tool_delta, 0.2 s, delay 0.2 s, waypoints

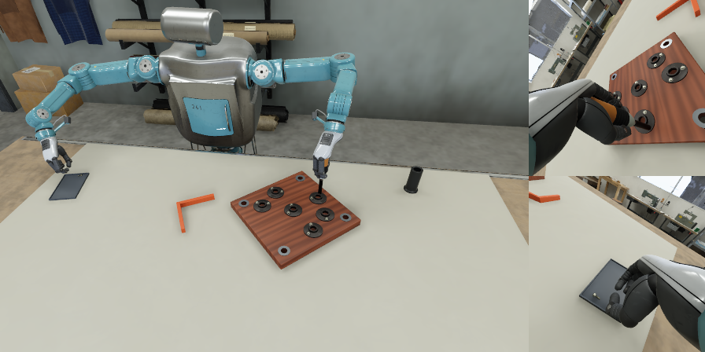R -781 750 993, 30 95 3, 13 -1 -99, 1, tips 18 35 106, 18 60 108, 6 43 74. L 170 664 829, 9 99 -6, 50 0 86, 18, tips 15 -24 124, 24 -61 126, 5 -54 125. Base. Camera 1550, -2 63 78, 100 3 0

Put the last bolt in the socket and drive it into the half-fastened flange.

R500501500500500500500t500500500i500500500m500500500 L500500506500500501485t502472491i497516494m500505497 B500500500
